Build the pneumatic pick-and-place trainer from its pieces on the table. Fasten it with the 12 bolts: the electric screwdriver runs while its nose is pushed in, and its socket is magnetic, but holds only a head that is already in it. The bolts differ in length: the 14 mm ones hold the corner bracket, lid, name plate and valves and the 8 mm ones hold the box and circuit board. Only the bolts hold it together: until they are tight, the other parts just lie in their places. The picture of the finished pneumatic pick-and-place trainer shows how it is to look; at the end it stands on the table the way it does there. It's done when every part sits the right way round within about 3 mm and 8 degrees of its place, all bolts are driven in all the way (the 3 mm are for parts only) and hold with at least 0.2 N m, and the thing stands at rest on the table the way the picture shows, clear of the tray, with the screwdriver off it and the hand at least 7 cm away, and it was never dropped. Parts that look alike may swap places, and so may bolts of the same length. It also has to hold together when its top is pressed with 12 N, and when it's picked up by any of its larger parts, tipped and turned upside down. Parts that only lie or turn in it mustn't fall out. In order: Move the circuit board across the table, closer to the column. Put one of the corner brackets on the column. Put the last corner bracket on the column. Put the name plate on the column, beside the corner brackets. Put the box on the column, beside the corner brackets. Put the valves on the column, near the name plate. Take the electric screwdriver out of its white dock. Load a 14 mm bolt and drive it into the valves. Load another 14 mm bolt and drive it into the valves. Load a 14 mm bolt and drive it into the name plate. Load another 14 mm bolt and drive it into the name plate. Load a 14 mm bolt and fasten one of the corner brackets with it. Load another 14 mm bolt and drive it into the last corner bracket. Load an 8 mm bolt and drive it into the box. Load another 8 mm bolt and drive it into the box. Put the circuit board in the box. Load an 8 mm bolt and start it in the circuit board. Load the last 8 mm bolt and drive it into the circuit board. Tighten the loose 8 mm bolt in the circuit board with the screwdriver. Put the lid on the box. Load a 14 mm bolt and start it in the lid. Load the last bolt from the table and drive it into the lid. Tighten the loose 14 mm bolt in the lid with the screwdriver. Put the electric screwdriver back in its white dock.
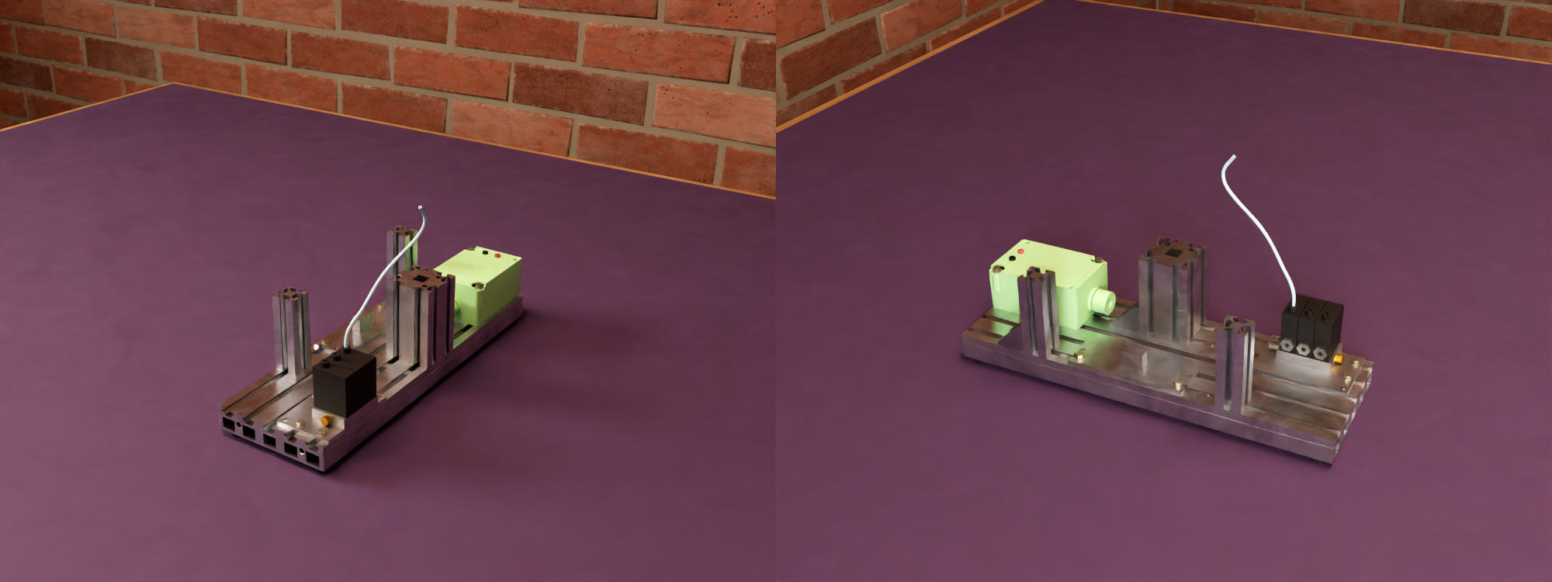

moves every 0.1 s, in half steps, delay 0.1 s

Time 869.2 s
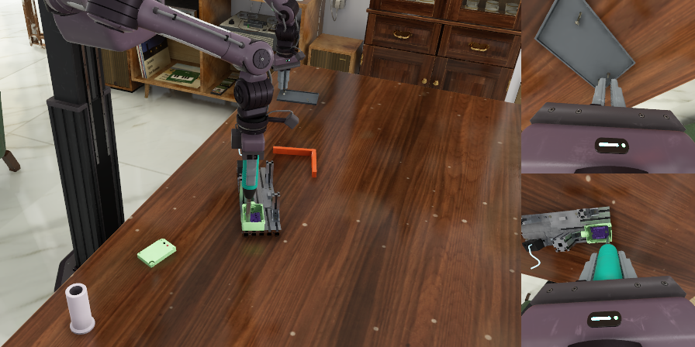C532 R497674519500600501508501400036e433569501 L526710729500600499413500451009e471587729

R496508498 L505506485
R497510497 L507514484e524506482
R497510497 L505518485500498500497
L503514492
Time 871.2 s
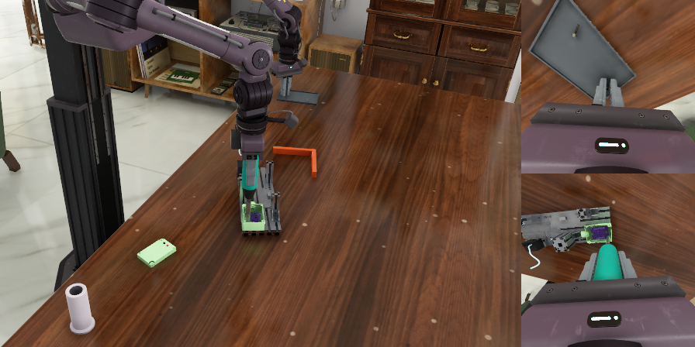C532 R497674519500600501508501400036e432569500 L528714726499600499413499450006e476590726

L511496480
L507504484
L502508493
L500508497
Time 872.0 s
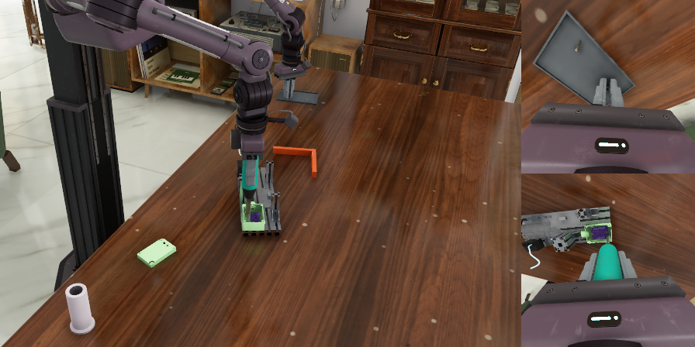C532 R497674519500600501508501400036e432569500 L531715722499600499413499450006e478591724

hold
hold
hold
hold
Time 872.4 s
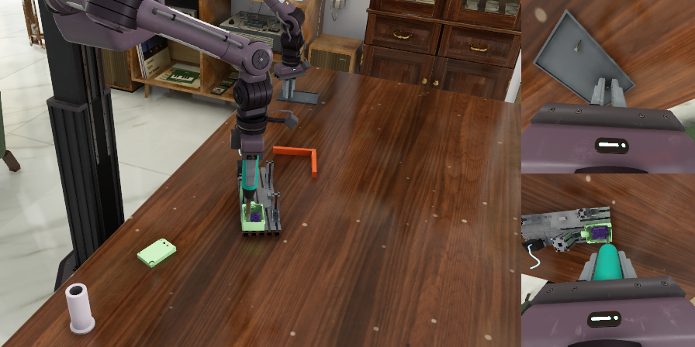C532 R496674519500600501508501400036e432569500 L531715722500600499413499450011e478591724

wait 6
L497494500
L497486500
L494480502
L488476510
L487478516499500498503
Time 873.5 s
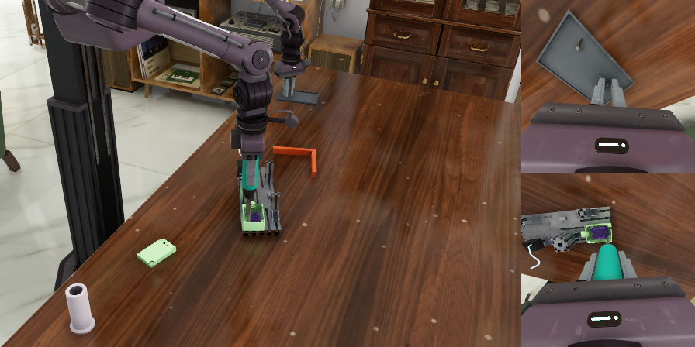C532 R497674519500600501508501400036e432569500 L530713722499600499413499450011e477589725

L489484515
L491490511
hold
L497498500500500500495
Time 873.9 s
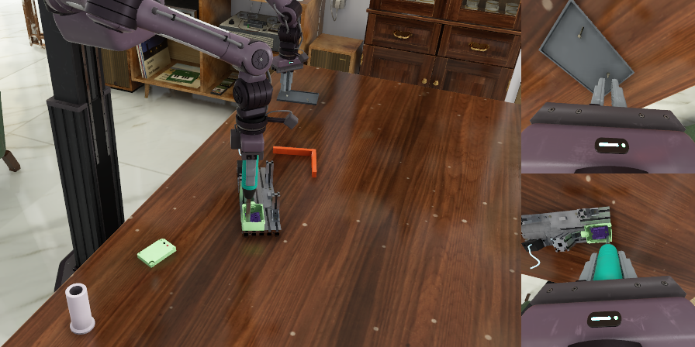C532 R496674519500600501508501400036e432569500 L528710726500600499413499451014e473588728

hold
hold
hold
hold
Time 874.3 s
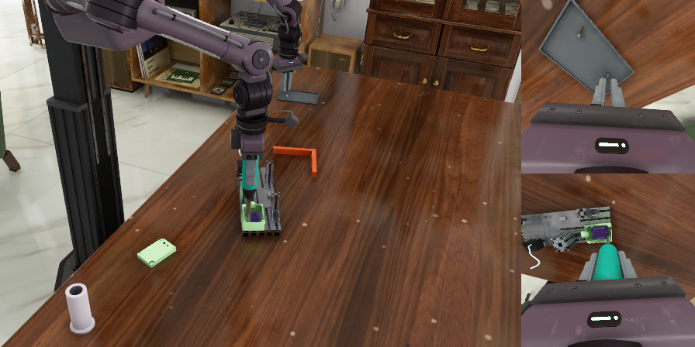C532 R497674519500600501508501400036e432569500 L528710726500600499413499451008e473588728

hold
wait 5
R497496500
R497494500
R499492498
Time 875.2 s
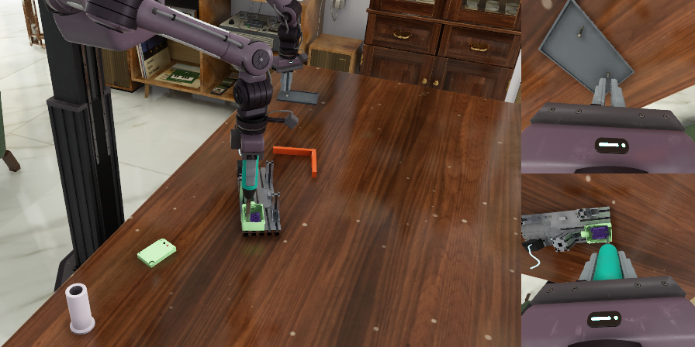C532 R496674519500600501508501400036e432569500 L528710726500600499413499451008e473588728

R499490498
R497490500
hold
hold
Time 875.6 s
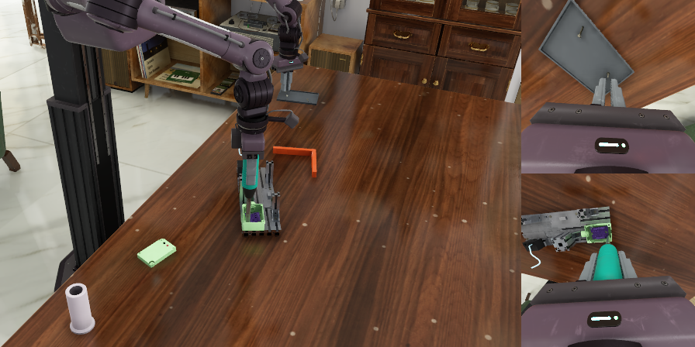C532 R497673519500600501508501400036e432569500 L528710726500600499413499451008e473588728

hold
hold
hold
hold
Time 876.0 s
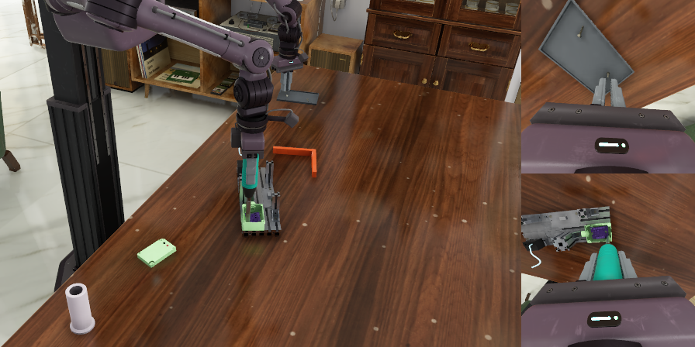C532 R497673519500600501508501400036e432569500 L528710726500600499413499451008e473588728

hold
hold
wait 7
R499500498
R499502498
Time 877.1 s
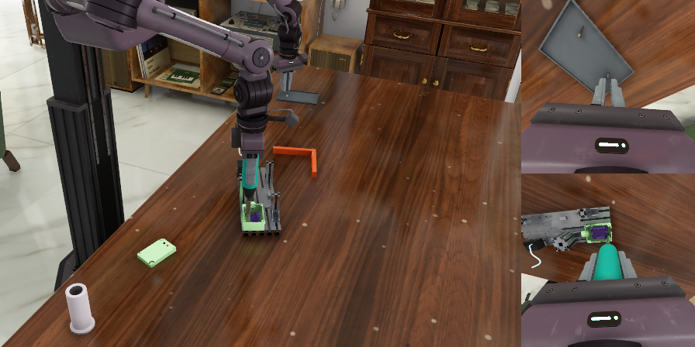C532 R497673519500600501508501400036e432569500 L528710726500600499413499451008e473588728

hold
hold
hold
hold
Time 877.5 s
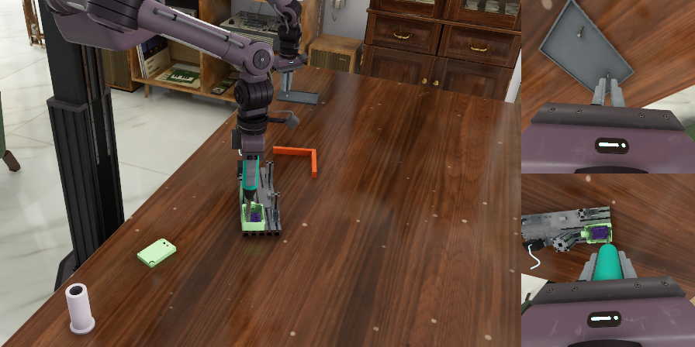C532 R497674519499600501508501400036e433569501 L528710726500600499413499451008e473588728

hold
hold
R497496500
hold
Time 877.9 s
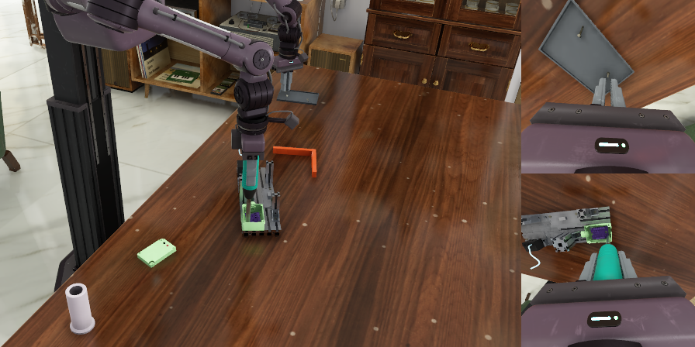C532 R497674519500600501508501400036e433569501 L528710726500600499413499451008e473588728

hold
hold
hold
hold
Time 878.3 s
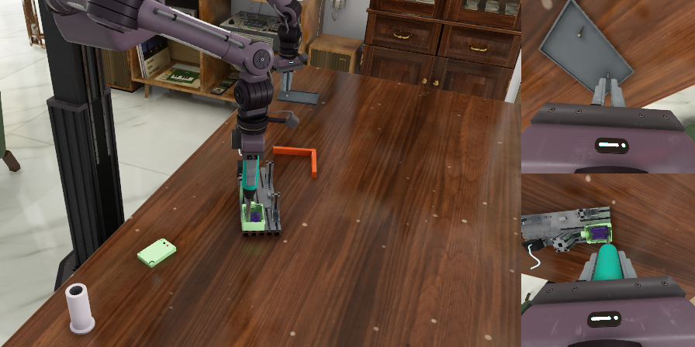C532 R497674519500600501508501400036e433569501 L528710726500600499413499450008e473588728

hold
hold
hold
hold
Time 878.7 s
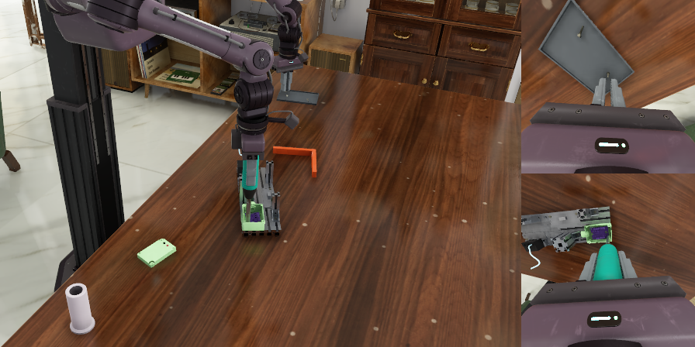C532 R497674519500600501508501400036e433569501 L528710726500600499413499451008e473588728

hold
R499498498
R500498497
hold
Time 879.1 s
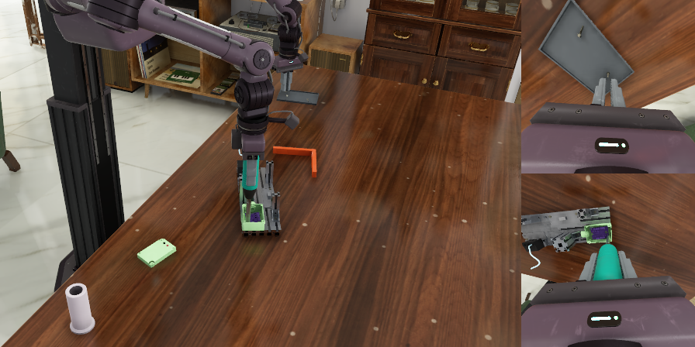C532 R497674519499600501508501400036e433569501 L528710726500600499413499451008e473588728

R500500500
hold
R500500500499500496500
R497500500
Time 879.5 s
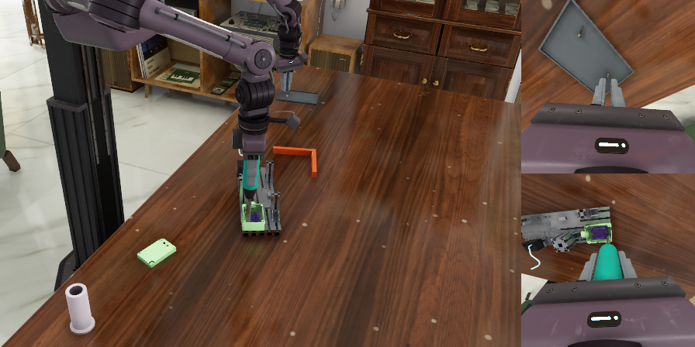C532 R497674519499600501508501400036e434569501 L528710726500600499413499451008e473588728

hold
hold
R497500497
hold
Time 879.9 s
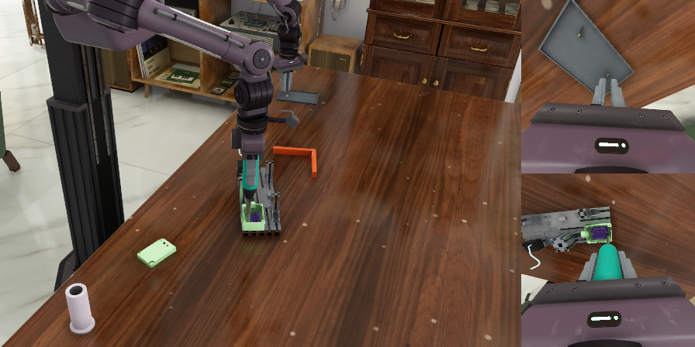C532 R497674519499600501508501400036e433569501 L528710726500600499413499451008e473588728

R496500495
hold
hold
R497500497
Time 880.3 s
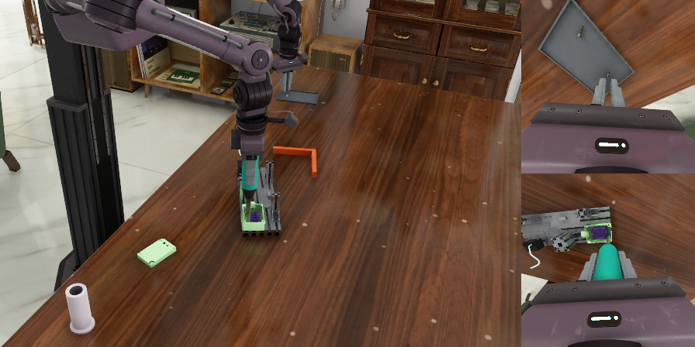C532 R496674519500600501508501400036e432569500 L528710726500600499413499451008e473588728

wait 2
R499500498
hold
R498500501
hold
R497500503
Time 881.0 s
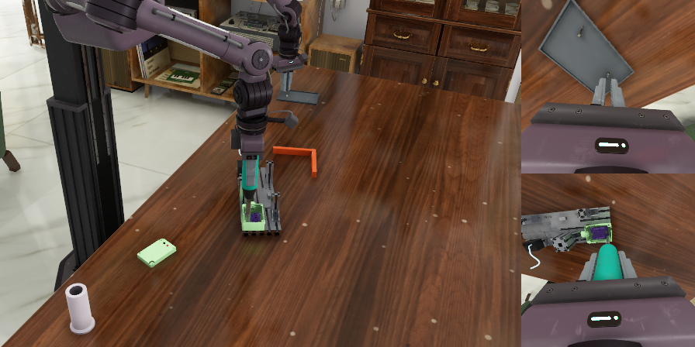C532 R496674519500600501508501400036e432569500 L528710726500600499413499451008e473588728

hold
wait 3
R496500498
R497500497
hold
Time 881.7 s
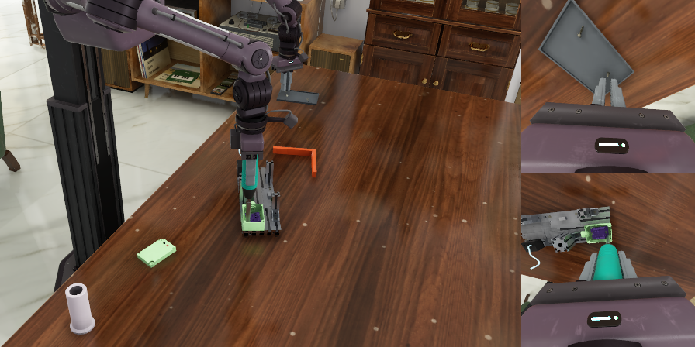C532 R496674519500600500508500400036e432569500 L528710726500600499413499451008e473588728

R500498497
hold
hold
hold
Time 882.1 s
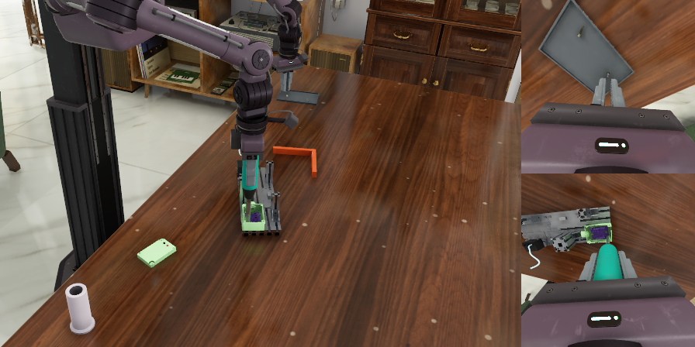C532 R497674519500600501508501400036e432569500 L528710726500600499413499451008e473588728

hold
hold
hold
hold
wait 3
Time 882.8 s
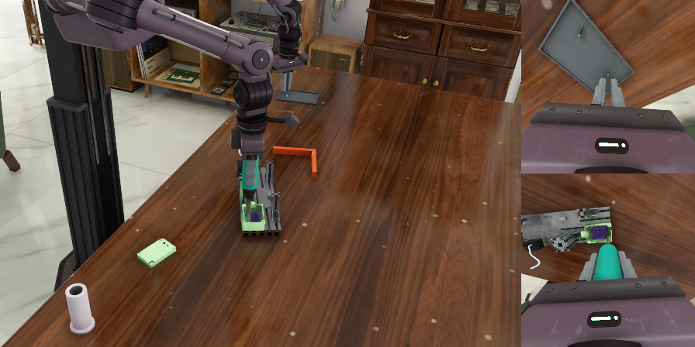C532 R497674519500600501508501400036e432569500 L528710726500600499413499450008e473588728

hold
hold
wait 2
R500498500
R501498502
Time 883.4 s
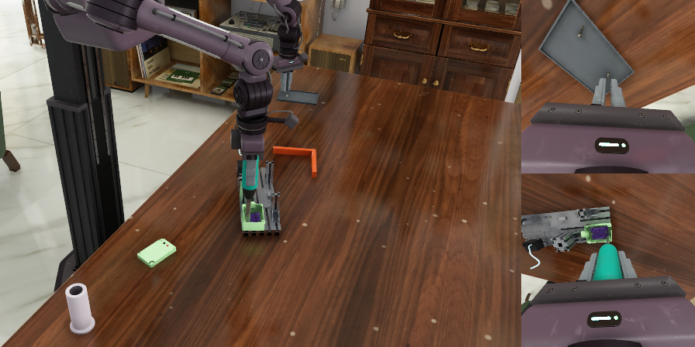C532 R497674519500600501508501400036e432569500 L528710726500600499413499451008e473588728

R500498503
hold
hold
hold
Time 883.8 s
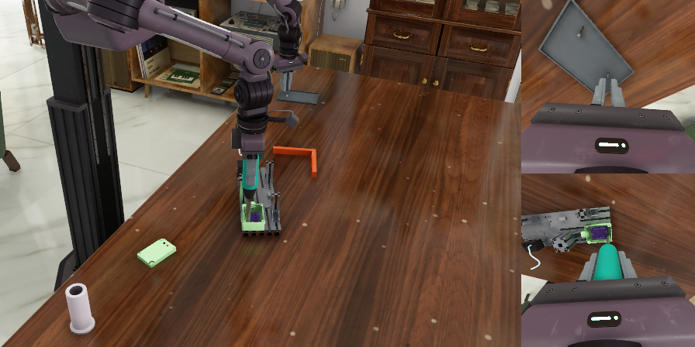C532 R497674519500600500508500400036e433569501 L528710726500600499413499451008e473588728

R497498500
hold
R496498498
R497498497
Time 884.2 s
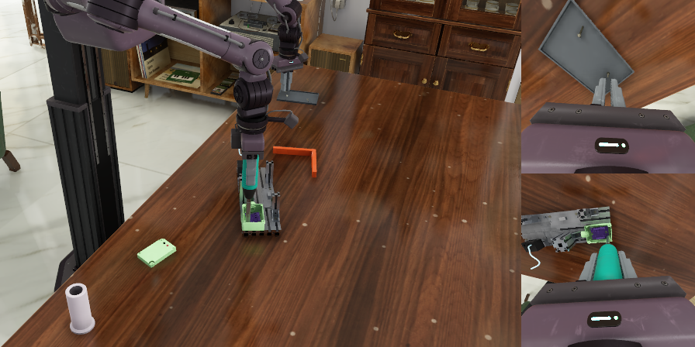C532 R497674519500600500508500400036e433569501 L528710726500600499413499451008e473588728

hold
R497500497
R499498496
hold
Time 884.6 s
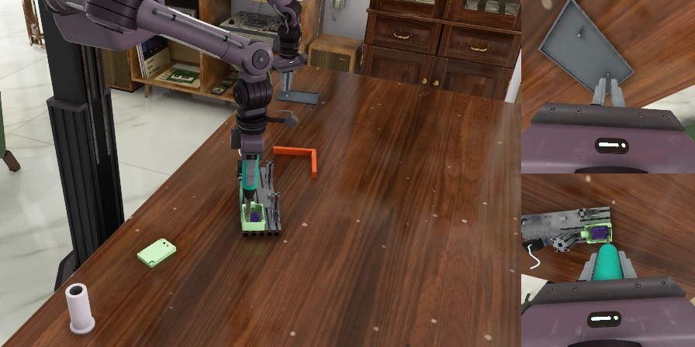C532 R497674519500600501508501400036e432569500 L528710726500600499413499451008e473588728

hold
R500500497
hold
R500500497
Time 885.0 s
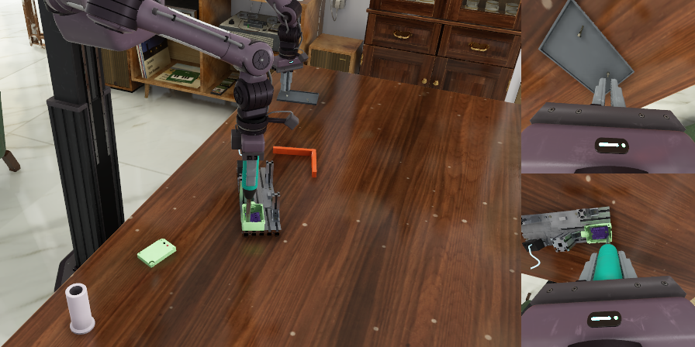C532 R497674519500600501508501400036e433569500 L528710726500600499413499450008e473588728

hold
R500498497
hold
R499498498
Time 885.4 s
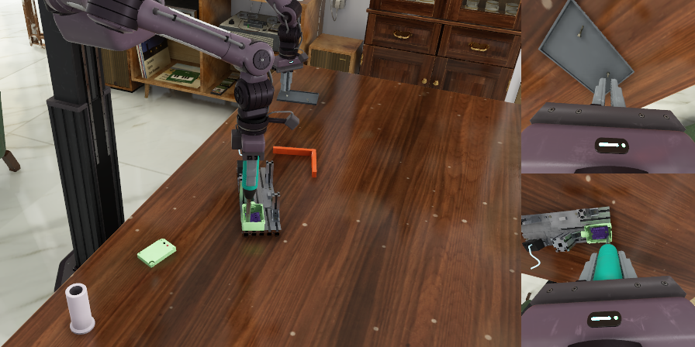C532 R497674519499600501508501400036e433569501 L528710726500600499413499451008e473588728

R497498500
R496500501
R496500501
R494500500
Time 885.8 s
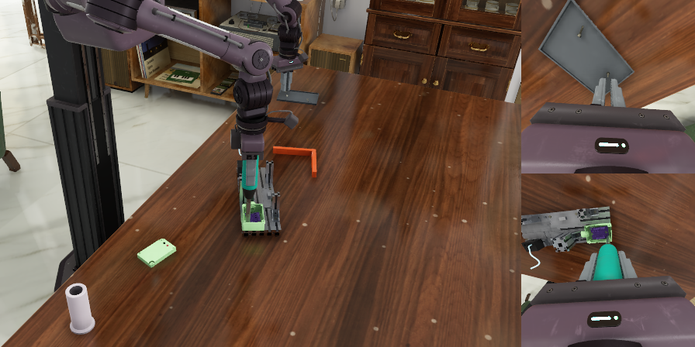C532 R496674519500600501508501400036e432569500 L528710726500600499413499451008e473588728

hold
hold
R495500497
hold
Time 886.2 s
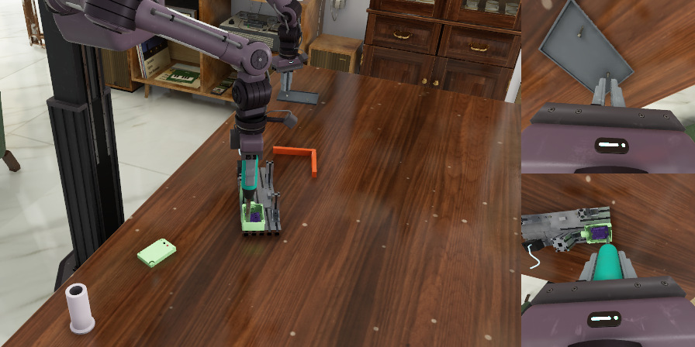C532 R496674519501600501508501400036e432569500 L528710726500600499413499451008e473588728

hold
hold
R499500498
hold
R500500500
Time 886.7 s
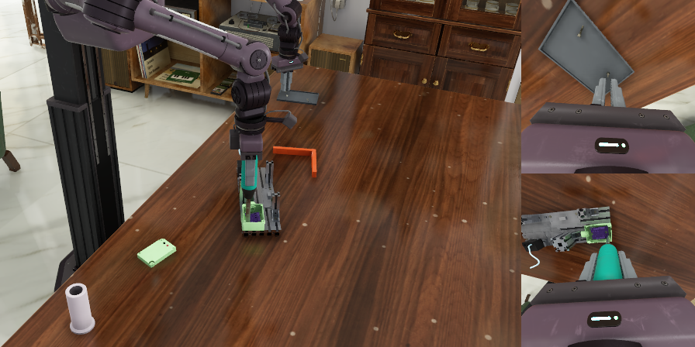C532 R496674519501600501508501400036e432569500 L528710726500600499413499451008e473588728

hold
hold
hold
hold
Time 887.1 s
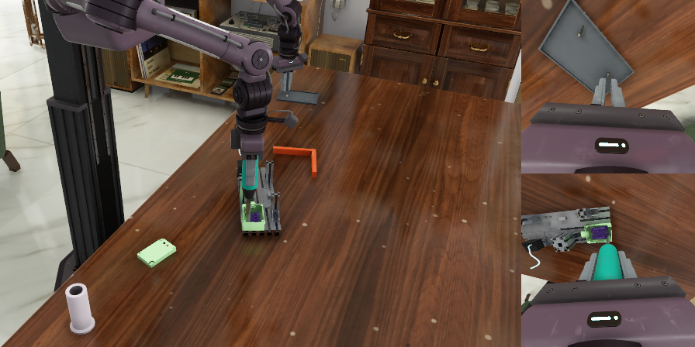C532 R496674519500600501508501400036e432569500 L528710726500600499413499451008e473588728

hold
hold
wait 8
R500500500
hold
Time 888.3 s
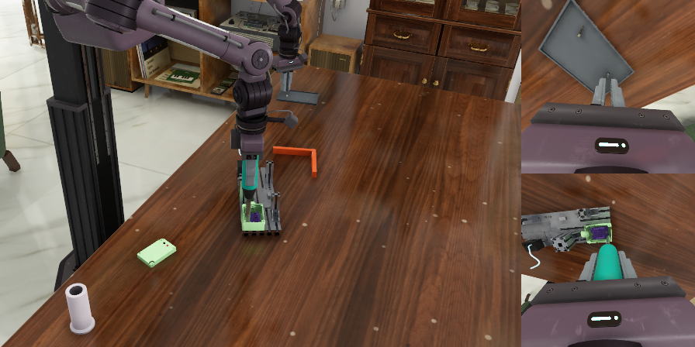C532 R496674519500600501508501400036e432569500 L528710726500600499413499451008e473588728

R503498500
hold
hold
R501498502
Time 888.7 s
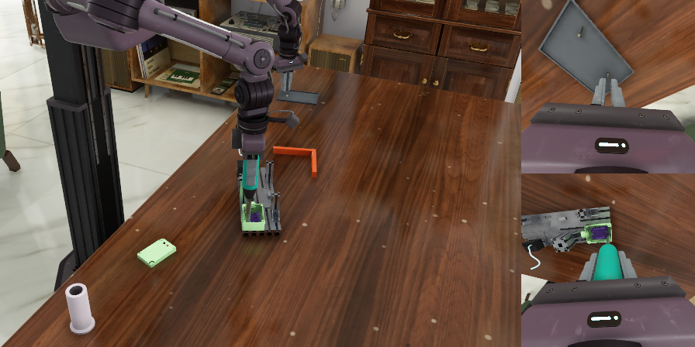C532 R497674519499600500508500400036e433569501 L528710726500600499413499451008e473588728

hold
hold
R498500501
R497500500
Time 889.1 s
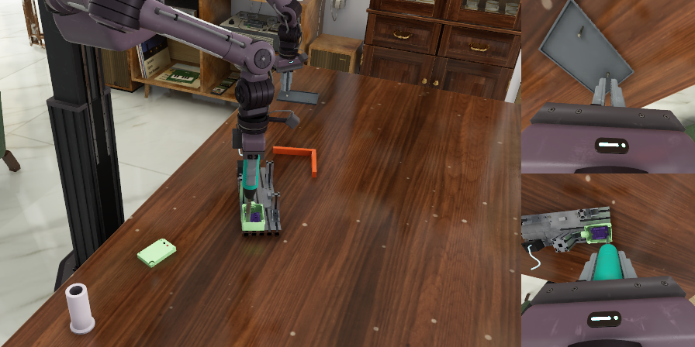C532 R497674519499600500508500400036e433569501 L528710726500600499413499451008e473588728

hold
R497500497
R497498497
R497498497
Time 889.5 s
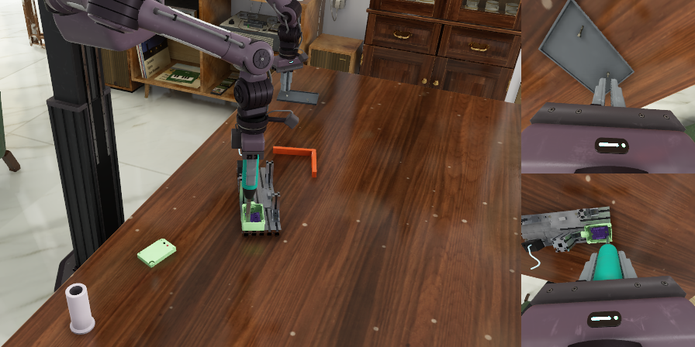C532 R497674519500600500508500400036e433569501 L528710726500600499413499450008e473588728

R497498497
R499498496
R498498494
hold
